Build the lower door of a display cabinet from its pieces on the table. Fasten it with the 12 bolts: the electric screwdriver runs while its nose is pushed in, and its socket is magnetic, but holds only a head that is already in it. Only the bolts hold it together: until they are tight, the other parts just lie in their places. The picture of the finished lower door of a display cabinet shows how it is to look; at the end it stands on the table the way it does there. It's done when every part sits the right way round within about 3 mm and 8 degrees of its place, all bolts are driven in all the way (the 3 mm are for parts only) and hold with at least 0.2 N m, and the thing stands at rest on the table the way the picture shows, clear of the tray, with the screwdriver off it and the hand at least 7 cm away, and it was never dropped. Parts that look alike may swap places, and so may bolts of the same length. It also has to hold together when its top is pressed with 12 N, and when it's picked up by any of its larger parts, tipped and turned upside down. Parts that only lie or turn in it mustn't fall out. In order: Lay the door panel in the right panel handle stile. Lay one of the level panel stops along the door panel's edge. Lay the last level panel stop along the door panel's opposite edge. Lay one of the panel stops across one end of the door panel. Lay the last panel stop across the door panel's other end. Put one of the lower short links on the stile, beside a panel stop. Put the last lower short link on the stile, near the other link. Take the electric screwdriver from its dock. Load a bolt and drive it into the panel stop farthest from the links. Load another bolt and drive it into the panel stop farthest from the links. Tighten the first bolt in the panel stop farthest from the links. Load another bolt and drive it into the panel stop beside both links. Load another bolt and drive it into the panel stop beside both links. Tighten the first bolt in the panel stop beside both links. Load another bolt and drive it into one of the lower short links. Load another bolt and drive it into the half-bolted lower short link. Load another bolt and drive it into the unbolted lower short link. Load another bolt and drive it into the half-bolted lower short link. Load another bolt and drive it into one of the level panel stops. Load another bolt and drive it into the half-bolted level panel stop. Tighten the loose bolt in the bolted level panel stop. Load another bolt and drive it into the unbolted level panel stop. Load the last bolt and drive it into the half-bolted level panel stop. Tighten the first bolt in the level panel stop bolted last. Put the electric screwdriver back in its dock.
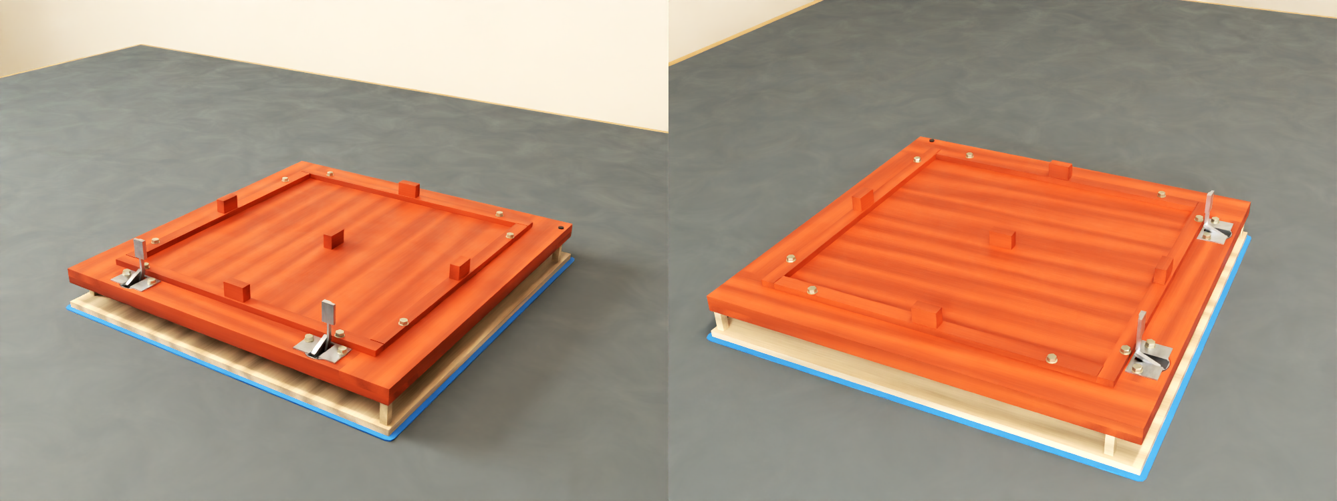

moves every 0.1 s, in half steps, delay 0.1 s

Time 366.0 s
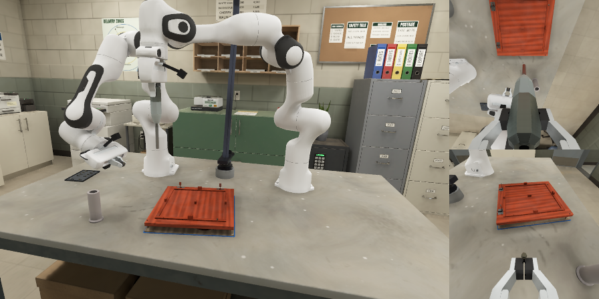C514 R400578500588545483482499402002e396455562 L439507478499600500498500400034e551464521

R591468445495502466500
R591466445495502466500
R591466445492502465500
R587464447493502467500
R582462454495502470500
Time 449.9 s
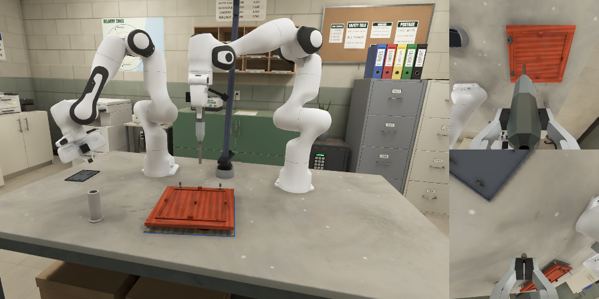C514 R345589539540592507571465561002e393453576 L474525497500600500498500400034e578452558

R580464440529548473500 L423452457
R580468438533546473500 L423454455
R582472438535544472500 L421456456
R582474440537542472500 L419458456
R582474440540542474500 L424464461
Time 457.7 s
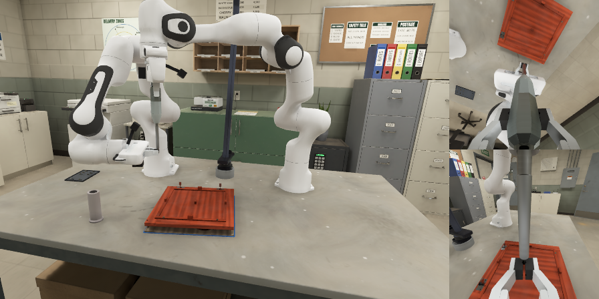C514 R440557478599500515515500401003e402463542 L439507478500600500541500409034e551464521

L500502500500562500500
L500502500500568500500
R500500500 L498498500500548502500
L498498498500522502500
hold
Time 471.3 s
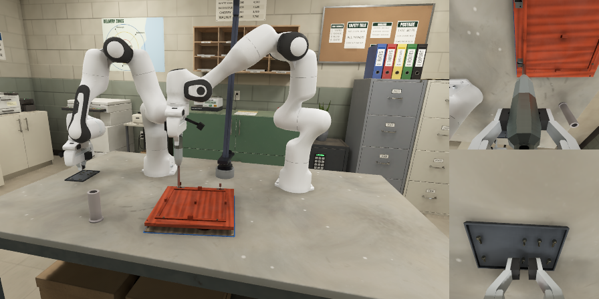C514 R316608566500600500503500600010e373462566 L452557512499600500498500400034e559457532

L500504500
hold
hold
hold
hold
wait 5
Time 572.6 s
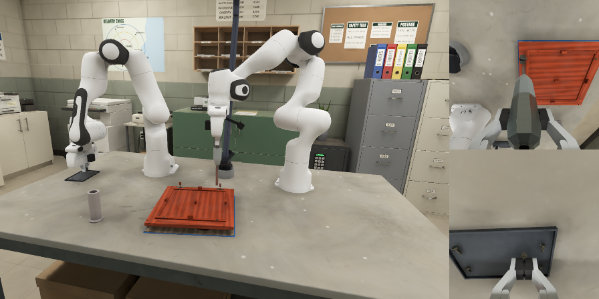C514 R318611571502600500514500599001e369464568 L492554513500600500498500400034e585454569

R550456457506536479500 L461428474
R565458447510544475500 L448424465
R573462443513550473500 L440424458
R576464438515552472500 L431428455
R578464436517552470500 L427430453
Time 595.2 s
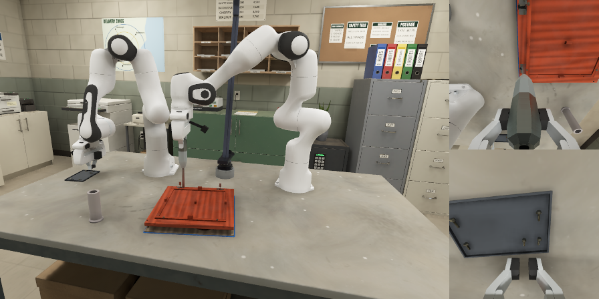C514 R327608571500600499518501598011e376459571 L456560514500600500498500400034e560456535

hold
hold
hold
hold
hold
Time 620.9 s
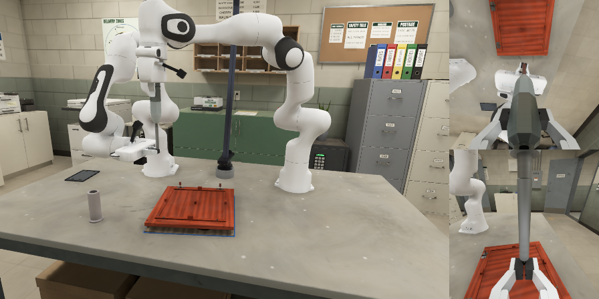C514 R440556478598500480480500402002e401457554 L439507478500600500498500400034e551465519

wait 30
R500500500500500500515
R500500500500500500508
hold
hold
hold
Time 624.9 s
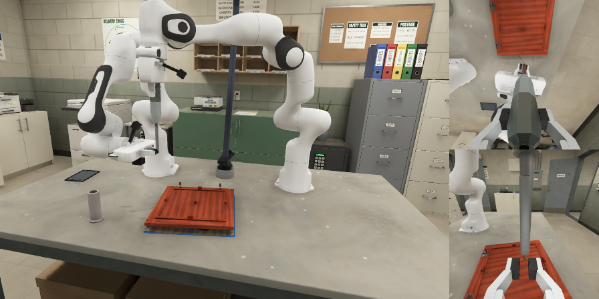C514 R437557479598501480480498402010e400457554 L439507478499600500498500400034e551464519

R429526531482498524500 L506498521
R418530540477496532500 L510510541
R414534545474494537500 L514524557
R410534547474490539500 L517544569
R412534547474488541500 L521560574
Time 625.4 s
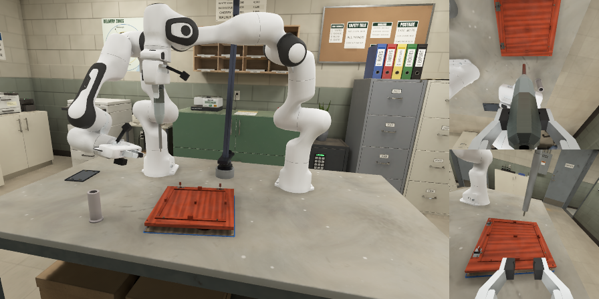C514 R418564487596520481486477404023e398456559 L441509486499600500498500400034e555461524

R412534549474488541500 L521574574500500498500
R413536553474486539500 L519578570
R411534553476484539500 L518586562
R411532551478482540500 L516586561
R410532549480480540500 L513586553
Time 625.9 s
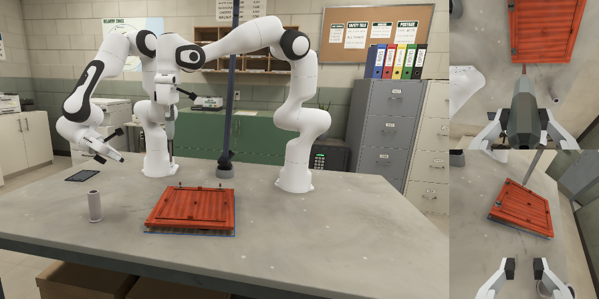C514 R394574501586548483509452413023e397454567 L446529505500600500498500400034e561456534

R412534549480478540500 L510580543
R411536551482476540500 L507568527
R411536553482474538500 L506552518
R411536555484474538500 L503532508
R413536555486472538500 L500516502
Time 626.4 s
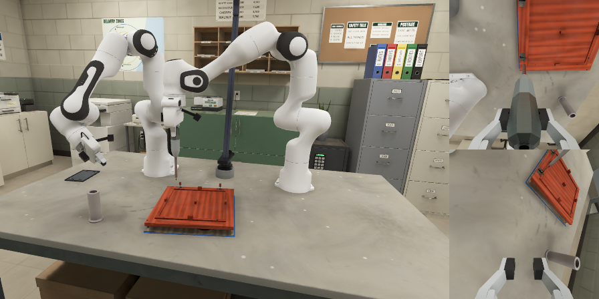C514 R370582514568572487544445428023e395453571 L448549515500600500498500400034e559457534

R413534553488472537500 L500504500
R413534553490470537500
R411536553490468539500 L500498500
R411538555492468537500
R413540555494468537500
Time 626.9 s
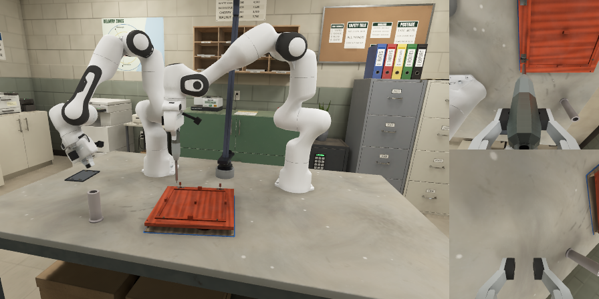C514 R347591528544589492577458452023e391454570 L448552515500600500498500400034e559457533

R413540553496468537500
R415542553500466536500
R417542551502466536500
R424538546501468532500
R434534539503474528500
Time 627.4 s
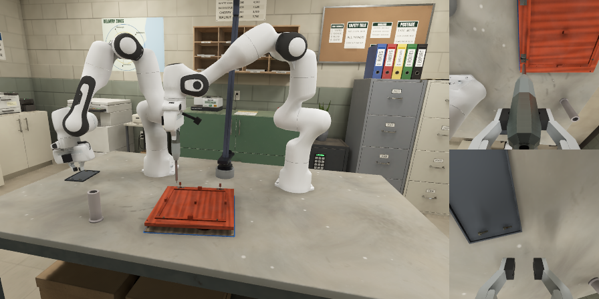C514 R324602542516599497597484480023e382458564 L448552515500600500498500400034e559457533

R451526529502480520500
R470520519501488514500
R483510510501494508500
hold
hold
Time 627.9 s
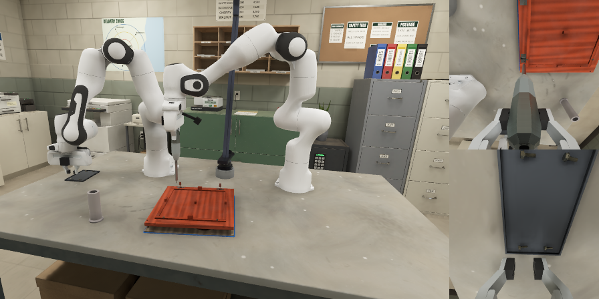C514 R313608549500600500600500497023e373463560 L448552515500600500498500400034e559457533

hold
hold
hold
hold
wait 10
L500500500
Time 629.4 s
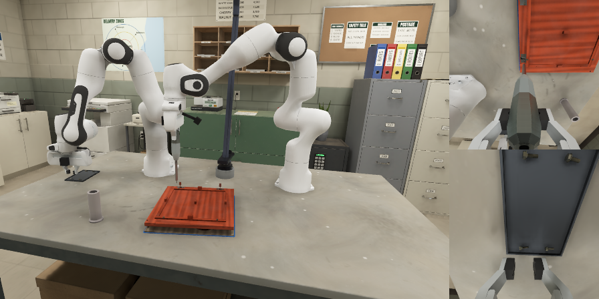C514 R313608549500600500600500497023e373463560 L448552515500600500498500400034e558457533

L500502500
L502508500
L502514500
L502518500
L502518498
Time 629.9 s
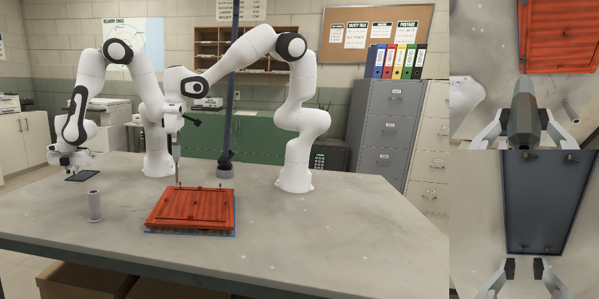C514 R313608549500600500600500497023e373463560 L449554515500600500498500400034e558458532

L502516498
L502512500
L500506502
L500504500
L500502500
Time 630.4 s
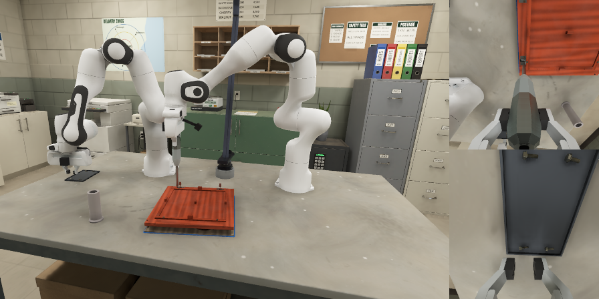C514 R313608549500600500600500497023e373463560 L449558515500600500498500400034e557458531

hold
hold
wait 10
L500502500
L500506500
L500508500
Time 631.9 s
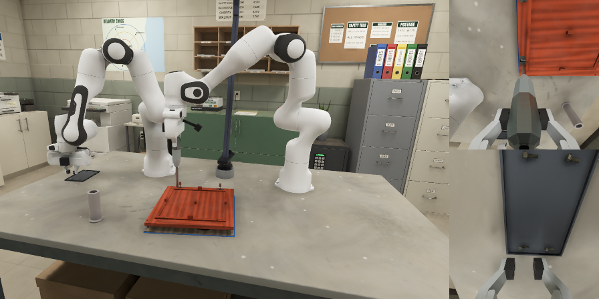C514 R313608549500600500600500497023e373463560 L449559514500600500498500400034e557458530

L500508500
L500510500
L500510500
hold
hold
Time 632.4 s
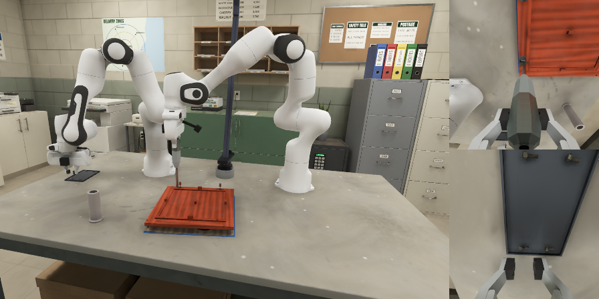C514 R313608549500600500600500497023e373463560 L449560515500600500498500400034e556459529

hold
hold
hold
hold
hold
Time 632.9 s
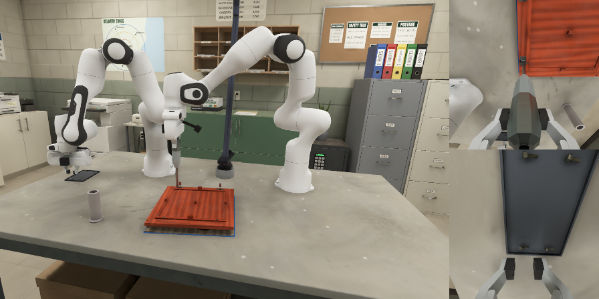C514 R313608549500600500600500497023e373463560 L449560514500600500498500400034e556459529

hold
hold
hold
hold
hold
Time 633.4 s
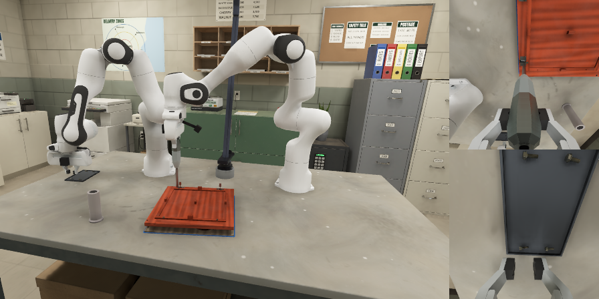C514 R313608549500600500600500497023e373463560 L449560515500600500498500400034e556459529

hold
hold
hold
hold
hold
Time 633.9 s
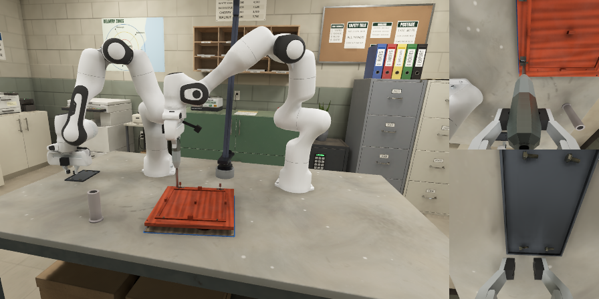C514 R313608549500600500600500497023e373463560 L449560515500600500498500400034e556459529

hold
hold
hold
hold
hold
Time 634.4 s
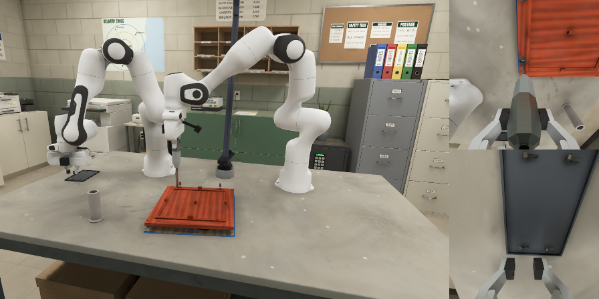C514 R313608549500600500600500497023e373463560 L449560515500600500498500400034e556459529

hold
hold
hold
hold
hold
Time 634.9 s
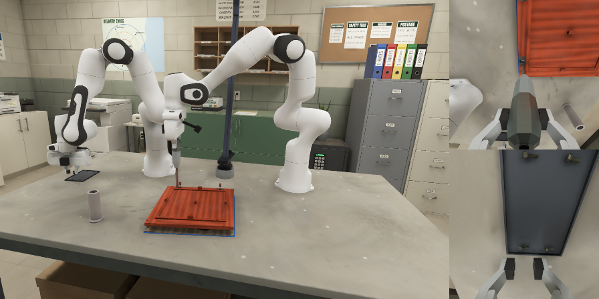C514 R313608549500600500600500497023e373463560 L449560515500600500498500400034e556459529

hold
hold
hold
hold
hold
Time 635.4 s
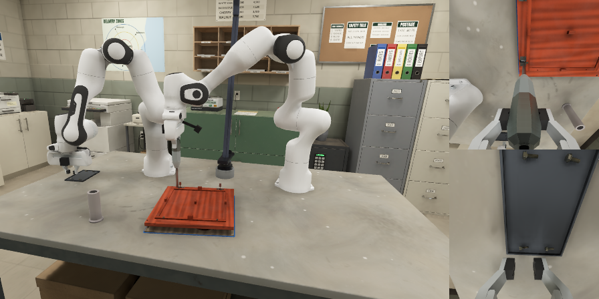C514 R313608549500600500600500497023e373463560 L449560515500600500498500400034e556459529

hold
hold
hold
hold
hold
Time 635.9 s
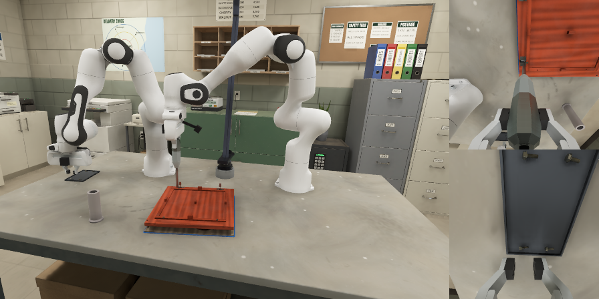C514 R313608549500600500600500497023e373463560 L449560515500600500498500400034e556459529

hold
hold
hold
hold
hold
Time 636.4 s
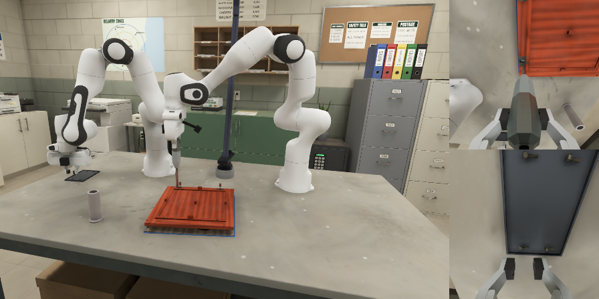C514 R313608549500600500600500497023e373463560 L449560515500600500498500400034e556459529

hold
hold
hold
hold
hold
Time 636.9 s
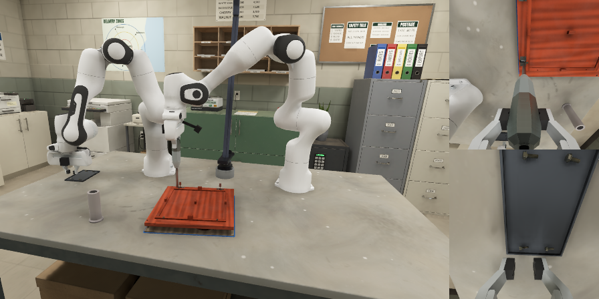C514 R313608549500600500600500497023e373463560 L449560515500600500498500400034e556459529

hold
hold
hold
hold
hold
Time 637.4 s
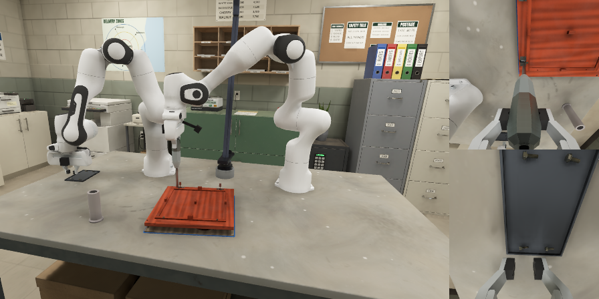C514 R313608549500600500600500497023e373463560 L449560515500600500498500400034e556459529

hold
hold
hold
hold
hold
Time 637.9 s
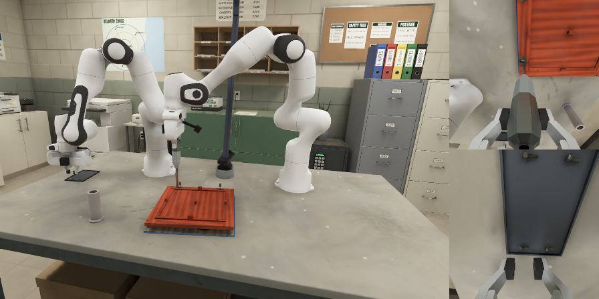C514 R313608549500600500600500497023e373463560 L449560515500600500498500400034e556459529

R500506500500498500500
R500512500500494500500
R500522502500492500500
R498528502500492500500
R500528502500494500500
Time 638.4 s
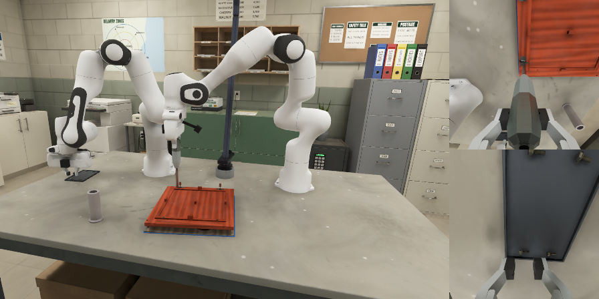C514 R313611550500600500600500501023e371465559 L449560514500600500498500400034e556459529

R500518500
R500510500
R500508500
hold
hold
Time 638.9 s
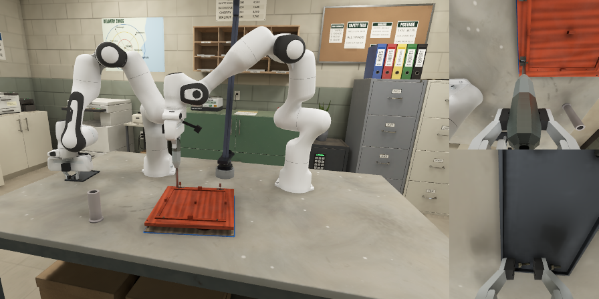C514 R313615550500600500600500503023e367468558 L449560514500600500498500400034e556459529

hold
hold
hold
hold
hold
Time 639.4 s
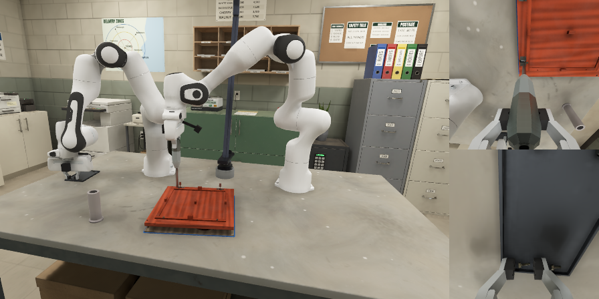C514 R313615550500600500600500503023e367468558 L449560514500600500498500400034e556459529

hold
hold
hold
hold
hold
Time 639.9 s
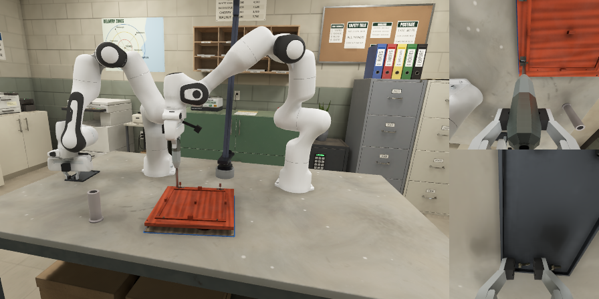C514 R313615550500600500600500503023e367468558 L449560514500600500498500400034e556459529

R500500500500500500488
L502506500
L502508500
R500498502
R500498504
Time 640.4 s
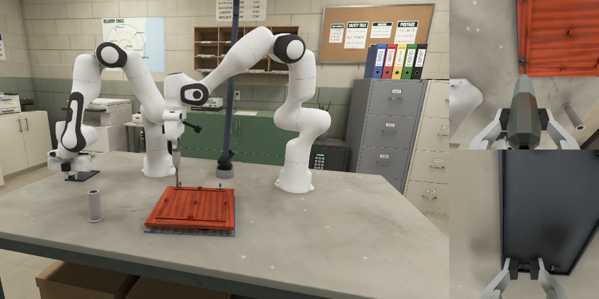C514 R313615550500600500600500503015e367468558 L449561514500600500498500400034e556459529

R501498508 L500508500
R501498510
R501500510
R501502506500500500514
R500502504500500500505
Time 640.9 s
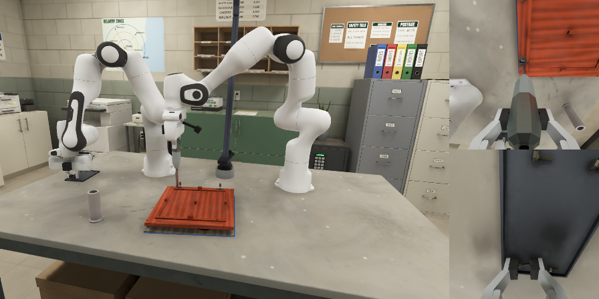C514 R313615552500600500600500503015e367467559 L449561514500600500498500400034e556459529

L502508500
hold
hold
hold
hold
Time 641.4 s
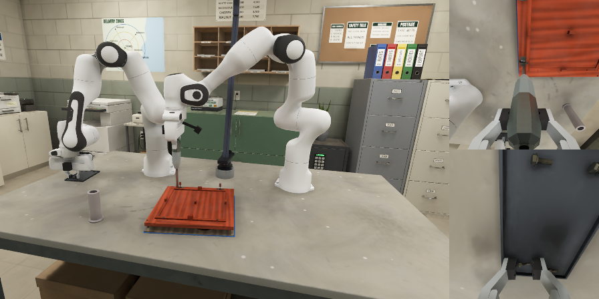C514 R313615552500600500600500503020e366468559 L449561514500600500498500400034e556459529

R500498498
R500494498
R500490500
R500488502500500500491
R500488500500490500500
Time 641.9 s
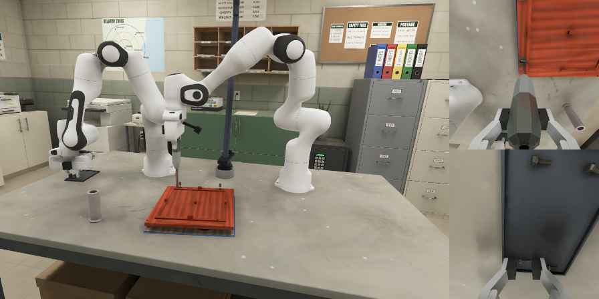C514 R313614552500600500600500503020e367467560 L449561514500600500498500400034e556459529

R500492498500472500500 L500508500
R502498500500444500500
R504500500500414500500
R504500500500396500500
R502500498500392500500
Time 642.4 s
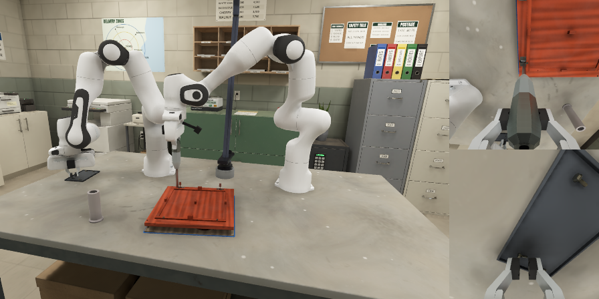C514 R313612551500600500586500551011e368465563 L449561514500600500498500400034e555459529

R502500500500394500500
R504498500500396500500e496498520 L502508500
R504498500500412500500
R504500498500436500500
R504502500498464498500 L500508502
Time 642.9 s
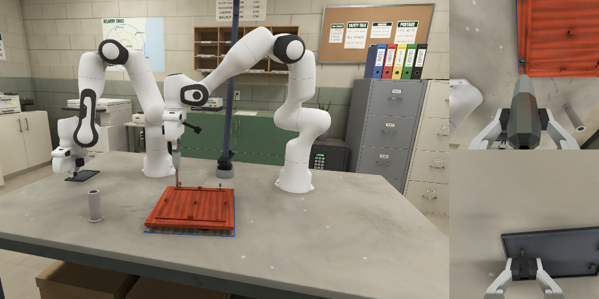C514 R314612551499600500512500599011e367465568 L449561514500600500498500400034e556459529

R502504500498484498500
R502508500500494500500
R504512500500496500500
R502512500500496500500 L502508500
R500508500
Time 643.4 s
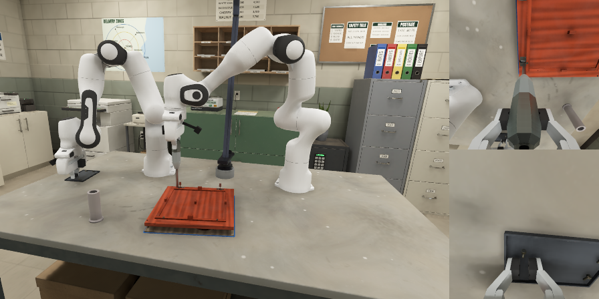C514 R315614551500600500497500600011e365466570 L449561515500600499498499400034e555459529

R500506500
R500504500
hold
hold
R500502500
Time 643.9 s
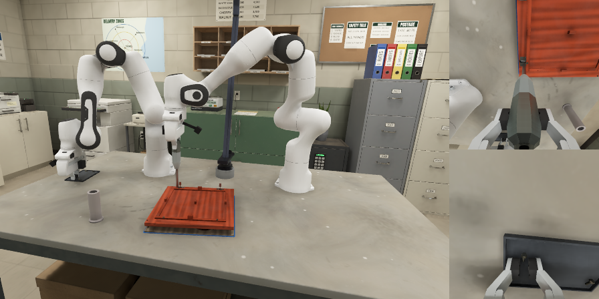C514 R315615551500600500497500600011e363467569 L449561515500600499498499400034e556459529

hold
hold
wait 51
R500500500500500500489
L500504500
R500498500 L502498500
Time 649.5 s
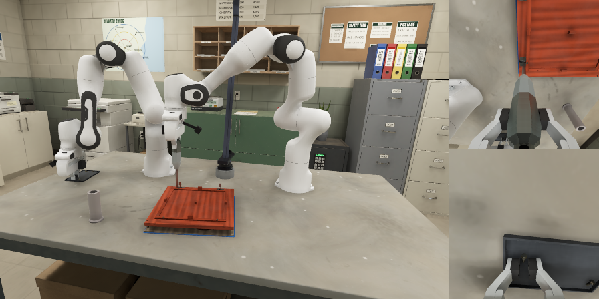C514 R315615551500600500497500600007e363467569 L449561515500600499498499400034e556459529

R500494500 L502488500
R500488500 L502478502
R506478497502504498500 L498464500
R512466495504510496500 L496450496
R521450486507518491500 L493442489
